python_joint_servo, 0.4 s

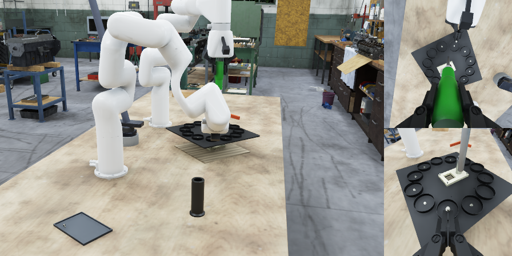R joints -10 9 8 135 60 74 -143, 423 -152 142, -19 85 -49, 98 21 -1, 2. L joints 37 13 12 76 -3 91 -20, 425 -59 378, 1 0 -100, -93 -37 -1, 34. Camera 630 -1581 596, -19 94 -29, 98 21 2
right.servo_j([-0.178, 0.160, 0.148, 2.363, 1.055, 1.284, -2.498])
right.gripper.move(0.002)
left.servo_j([0.649, 0.231, 0.209, 1.329, -0.056, 1.588, -0.346])
left.gripper.move(0.034)

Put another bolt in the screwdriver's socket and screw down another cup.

right.servo_j([-0.102, 0.234, 0.221, 2.328, 1.186, 1.189, -2.501])
right.gripper.move(0.000)
left.servo_j([0.649, 0.231, 0.209, 1.326, -0.056, 1.591, -0.346])
left.gripper.move(0.000)
